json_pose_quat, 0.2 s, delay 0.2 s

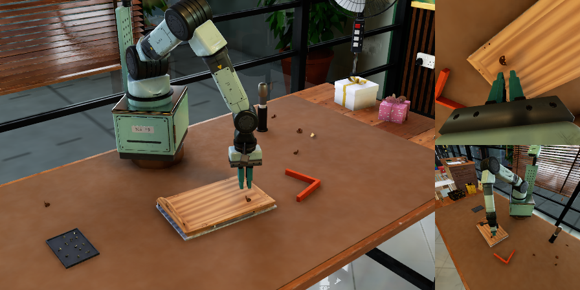R 353 -265 68, 0 0 -100, -97 -26 0, 13. Camera 485 -1601 875, -14 88 -45, 99 15 -2
{"arm": {"position": [0.353, -0.265, 0.068], "rotation": [0.001, -0.794, 0.608, 0.000], "gripper": 0.013}}

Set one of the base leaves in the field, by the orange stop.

{"arm": {"position": [0.353, -0.267, 0.065]}}
